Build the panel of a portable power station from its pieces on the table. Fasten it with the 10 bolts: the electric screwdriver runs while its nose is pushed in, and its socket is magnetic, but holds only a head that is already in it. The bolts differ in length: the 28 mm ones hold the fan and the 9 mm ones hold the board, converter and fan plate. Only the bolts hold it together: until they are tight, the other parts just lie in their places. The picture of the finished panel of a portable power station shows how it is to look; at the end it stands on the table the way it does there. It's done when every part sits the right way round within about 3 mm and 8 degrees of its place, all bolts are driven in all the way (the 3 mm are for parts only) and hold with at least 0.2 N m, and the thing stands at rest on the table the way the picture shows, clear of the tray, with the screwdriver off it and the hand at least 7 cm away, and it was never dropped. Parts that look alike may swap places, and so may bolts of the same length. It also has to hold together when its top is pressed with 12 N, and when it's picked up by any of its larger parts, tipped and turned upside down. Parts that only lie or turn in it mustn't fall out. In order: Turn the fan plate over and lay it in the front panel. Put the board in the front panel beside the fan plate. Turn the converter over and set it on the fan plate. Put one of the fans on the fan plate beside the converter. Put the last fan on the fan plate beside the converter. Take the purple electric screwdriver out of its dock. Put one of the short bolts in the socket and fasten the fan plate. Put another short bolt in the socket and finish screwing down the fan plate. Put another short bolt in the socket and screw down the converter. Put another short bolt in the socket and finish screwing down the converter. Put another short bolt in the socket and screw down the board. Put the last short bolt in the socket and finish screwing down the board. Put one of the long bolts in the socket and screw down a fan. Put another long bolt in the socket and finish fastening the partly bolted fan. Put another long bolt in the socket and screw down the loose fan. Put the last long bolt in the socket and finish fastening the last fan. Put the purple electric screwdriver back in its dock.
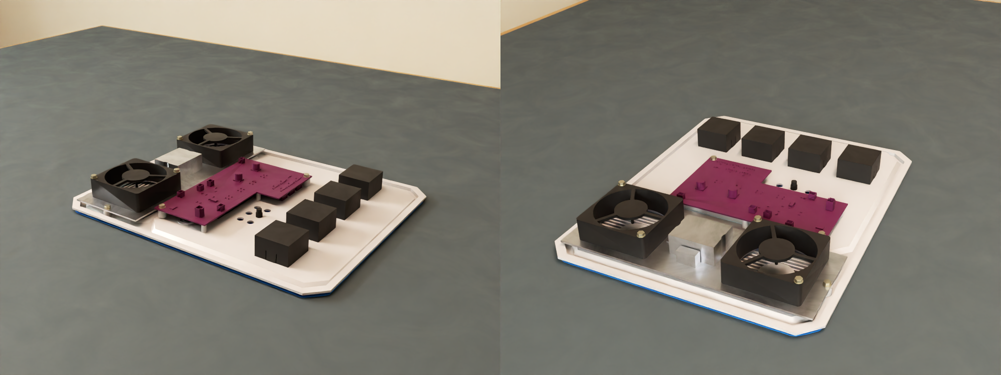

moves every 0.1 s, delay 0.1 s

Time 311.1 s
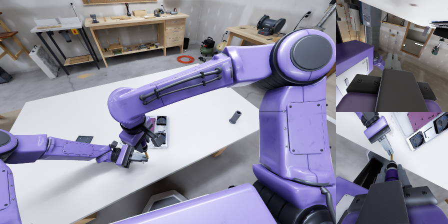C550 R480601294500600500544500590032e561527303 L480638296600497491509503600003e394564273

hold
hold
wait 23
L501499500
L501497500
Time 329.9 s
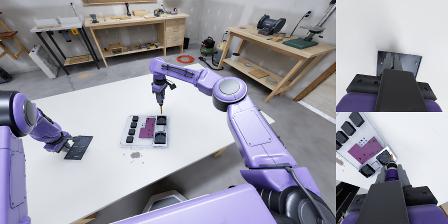C550 R492621377500600500544500590032e551560319 L360656314476597503506499600009e422541281

R502509499
R501507499
R501505499
R500504500
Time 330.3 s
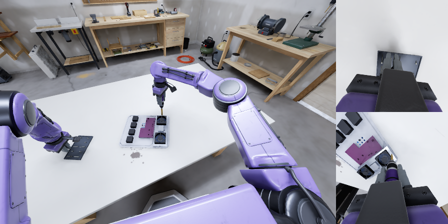C550 R493625377500600500544500590032e552561319 L359656314476597503506499600009e422541281

hold
R500501500
hold
hold
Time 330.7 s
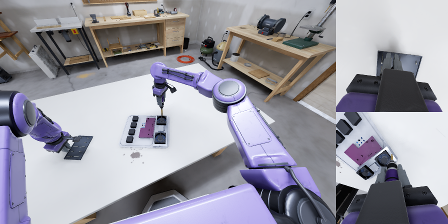C550 R493626377500600500544500590032e552562319 L360656314476597503506499600009e422541281

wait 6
R500501499
R500503499
R500503499
hold
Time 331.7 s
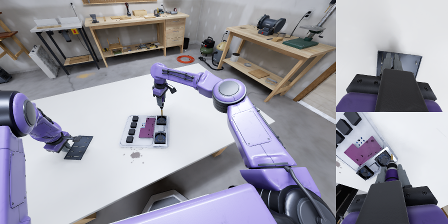C550 R493627377500600500544500590032e552562320 L360656314476597503506499600009e422541281

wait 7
R501499500
hold
hold
R501499499
hold
hold
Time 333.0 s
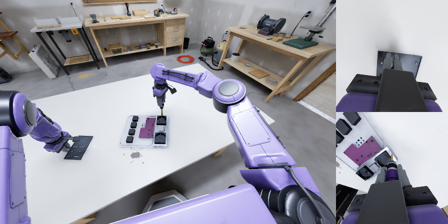C550 R493627377500600500544500590032e552562320 L360656314476597503506499600009e422541281

hold
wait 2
R500501500
R500504500
R500506499
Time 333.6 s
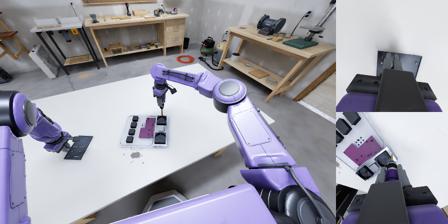C550 R493627377500600500544500590032e552562320 L360656314476597503506499600009e422541281

R500507499
hold
hold
hold
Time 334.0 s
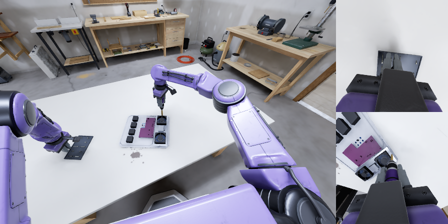C549 R493628377500600501544499590032e552562320 L359656314476597503506499600009e422541281

hold
hold
hold
hold
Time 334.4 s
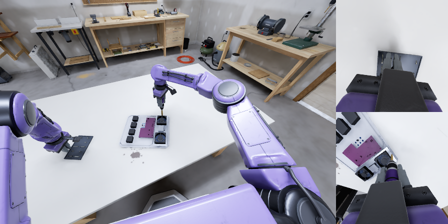C549 R493628377500600501544499590032e552562320 L359656314476597503506499600009e422541281

Re492488497
R500505500
R500505500
hold
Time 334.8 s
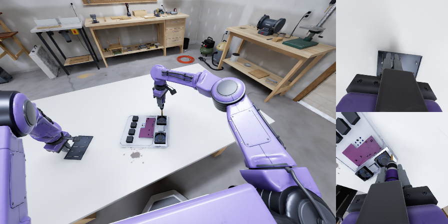C550 R493629377500600501544499590032e550559319 L359656314476597503506499600009e422541281

hold
R501506500499500500500
hold
hold
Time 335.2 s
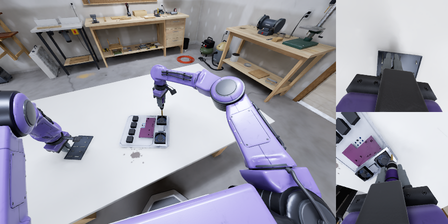C549 R493629377500600501544499590032e550559319 L359656314476597503506499600009e422541281

hold
hold
hold
hold
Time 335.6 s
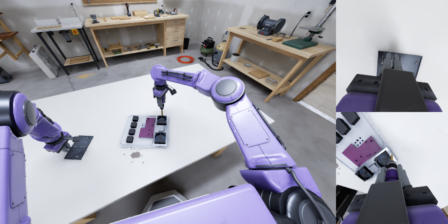C549 R493629378500600501544499590032e550559319 L359656314476597503506499600009e422541281

hold
hold
hold
hold
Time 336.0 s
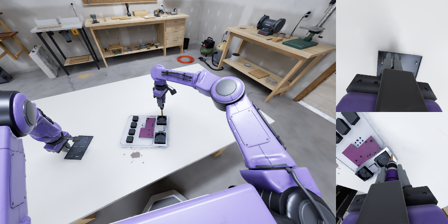C549 R493629378500600501544499590032e550559319 L359656314476597503506499600009e422541281

hold
hold
hold
hold
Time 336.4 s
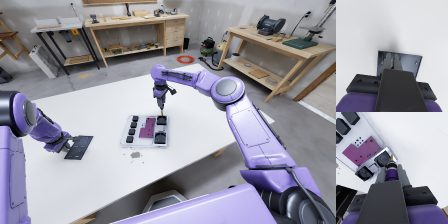C549 R493629378500600501544499590032e550559319 L359656314476597503506499600009e422541281

hold
hold
hold
hold
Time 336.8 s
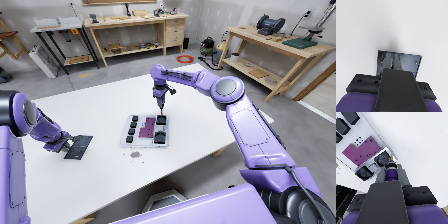C549 R493629378500600501544499590032e550559319 L359656314476597503506499600009e422541281

hold
hold
hold
hold
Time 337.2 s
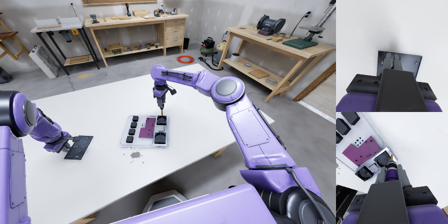C549 R493629378500600501544499590032e550559319 L359656314476597503506499600009e422541281

hold
hold
hold
hold
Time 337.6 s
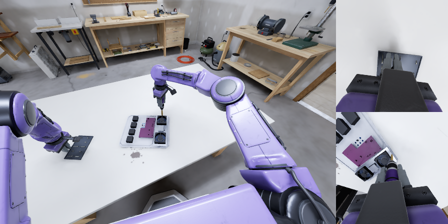C549 R493629378500600501544499590032e550559319 L359656314476597503506499600009e422541281

hold
hold
hold
hold
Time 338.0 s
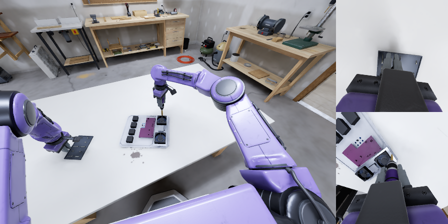C549 R493629378500600501544499590032e550559319 L359656314476597503506499600009e422541281

hold
hold
hold
hold
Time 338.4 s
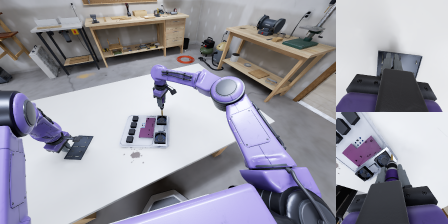C549 R493629378500600501544499590032e550559319 L359656314476597503506499600009e422541281

hold
hold
hold
hold
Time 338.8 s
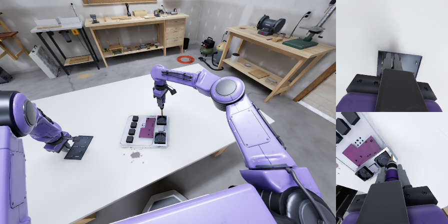C549 R493629378500600501544499590032e550559319 L359656314476597503506499600009e422541281

hold
hold
hold
hold
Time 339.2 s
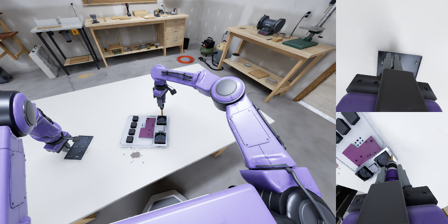C549 R493629378500600501544499590032e550559319 L359656314476597503506499600009e422541281

hold
hold
hold
hold
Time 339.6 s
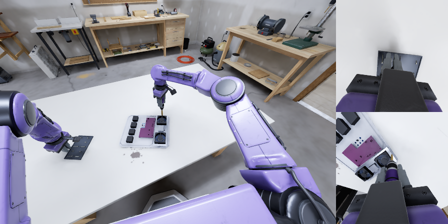C549 R493629378500600501544499590032e550559319 L359656314476597503506499600009e422541281

hold
L500504501500501500500
L501509502500503500500
R500506500 L501513503500505500500
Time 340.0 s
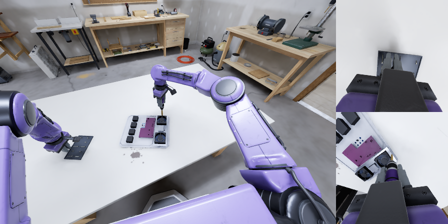C549 R493629378500600501544499590032e550559319 L359656314476597503506499600009e422541281

L501514503500505500500
L500512502
L500510501500502500500
hold
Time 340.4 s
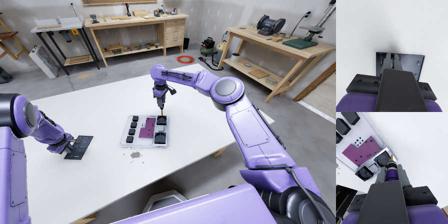C549 R493629378500600501544499590032e550559319 L360661315476597504511499599009e420544282

L500503501
hold
hold
hold
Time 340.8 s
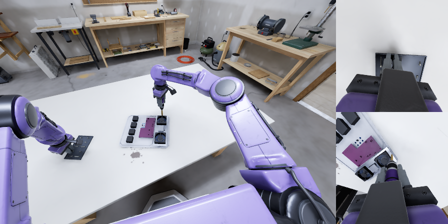C549 R493629378500600501544499590032e550559319 L360662315476597504512498599009e419545282

hold
hold
hold
hold
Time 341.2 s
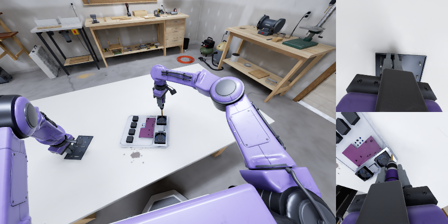C549 R493629378500600501544499590032e550559319 L360662315476597504512498599009e419545282

hold
L500501501500500500497
hold
L500501501500500500497
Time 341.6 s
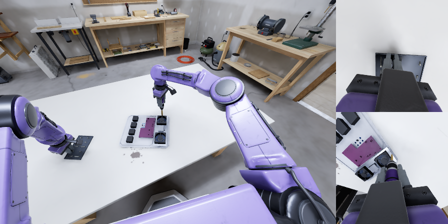C549 R493629378500600501544499590032e550559319 L360662315476597504512498599003e419545282

hold
hold
L500501501500500500507
hold
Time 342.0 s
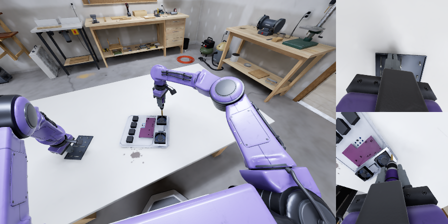C549 R493629378500600501544499590032e550559319 L360662315476597505512498599002e419545282

hold
hold
hold
hold
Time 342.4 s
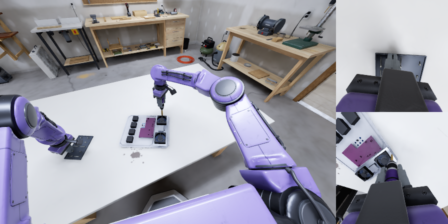C549 R493629378500600501544499590032e550559319 L360662315476597505512498599002e419545282

hold
hold
hold
hold
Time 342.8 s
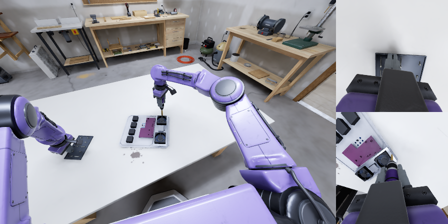C549 R493629378500600501544499590032e550559319 L360662315476597505512498599002e419545282

hold
hold
hold
R500504499
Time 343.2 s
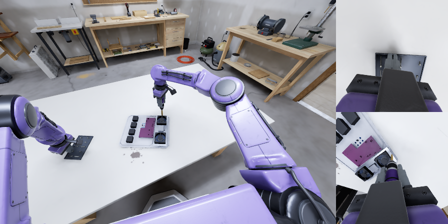C549 R493629378500600501544499590032e550559319 L360662315476597505512498599002e419545282

R500500500
R500495500
R500493500
R500494499
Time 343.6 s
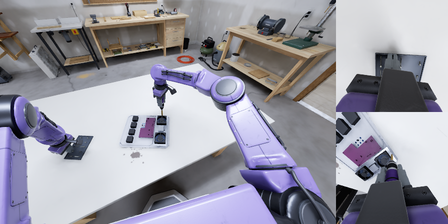C550 R493628377500600501544499590032e550559319 L360662315476597505512498599002e419544282

hold
hold
hold
hold
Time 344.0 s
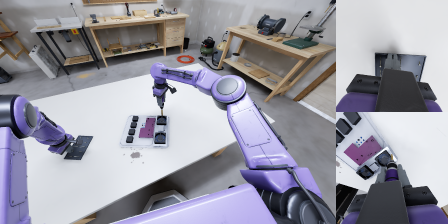C550 R493626377500600500544500590032e550558318 L360662315476597505512498599002e419544282

hold
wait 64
R500498501
R499497501
R499497501
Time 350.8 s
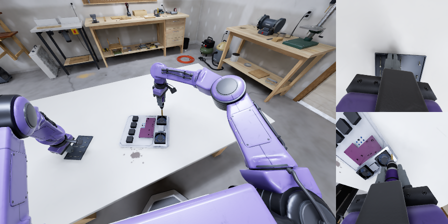C550 R493626377500600500544500590032e550558318 L360662315476597505512498599002e419544282

hold
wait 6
R500500500
R500502500
R500504500
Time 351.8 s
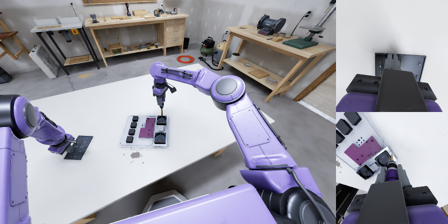C550 R493626377500600500544500590032e550558318 L360662315476597505512498599002e419544282

hold
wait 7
R500499499
hold
R499499499
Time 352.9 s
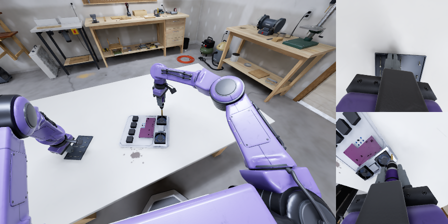C550 R493627377500600500544500590032e550559319 L360662315476597505512498599002e419544282

hold
hold
hold
hold
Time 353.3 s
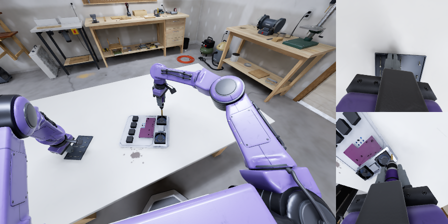C550 R493627377501600500544500590032e549558318 L360662315476597505512498599002e419544282

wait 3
R500501500
R500504500
R500506500
R500507500
R500508500
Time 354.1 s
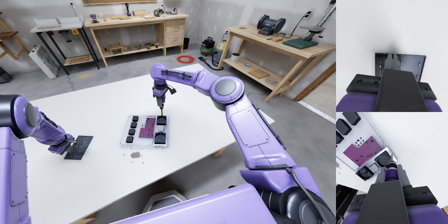C550 R493628377500600500544500590032e549559319 L360662315476597505512498599002e419544282

R500506500500500500500
hold
hold
hold
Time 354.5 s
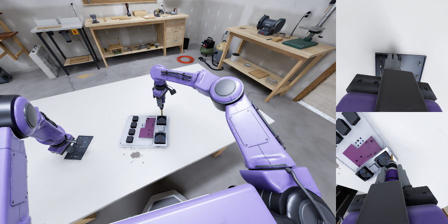C549 R493629377500600501544499590032e549559319 L360662315476597505512498599002e419545282

R500504500
hold
Re493490497
R500505500
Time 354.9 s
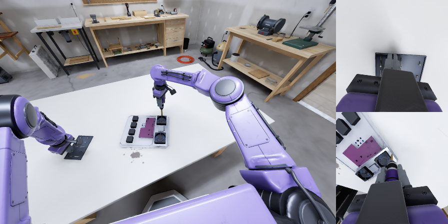C549 R493629377500600501544499590032e549559319 L360662315476597505512498599002e419545282

R500505500
R500506500
hold
hold
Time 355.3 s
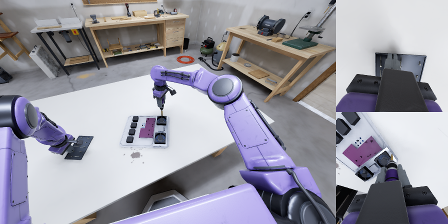C549 R493630378500600501544499590032e548557318 L360663315476597505512498599002e419545282

R500506500
hold
hold
hold
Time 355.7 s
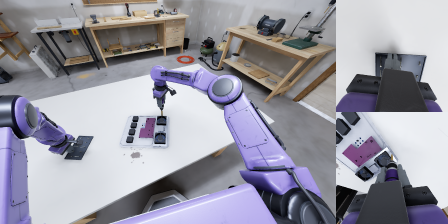C549 R493630378500600501544499590032e548557318 L360663315476597505512498599002e419545282

hold
R500506500
hold
hold
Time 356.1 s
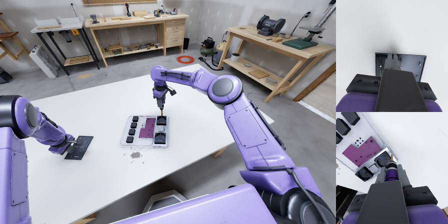C549 R493630377500600501544499590032e548557318 L360663315476597505512498599002e419545282

R500506500
hold
hold
hold
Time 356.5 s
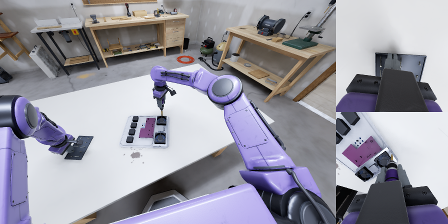C549 R493630377500600501544499590032e548557318 L360663315476597505512498599002e419545282

hold
R500506500
hold
hold
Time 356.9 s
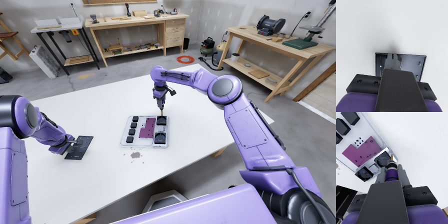C549 R493630377500600501544499590032e548557318 L360663315476597505512498599002e419545282

hold
R500506500
hold
hold
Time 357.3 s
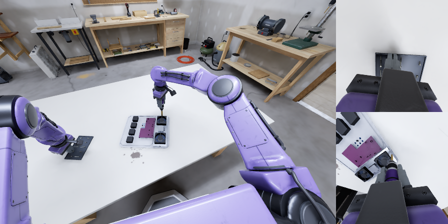C549 R493630377500600501544499590032e548557318 L360663315476597505512498599002e419545282

hold
hold
R500506500
hold
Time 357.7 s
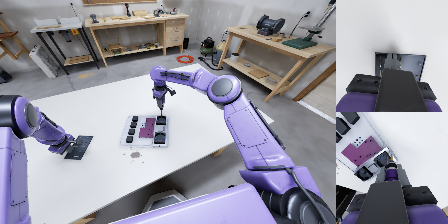C549 R493630377500600501544499590032e548557318 L360663315476597505512498599002e419545282

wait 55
R500507500
hold
hold
hold
hold
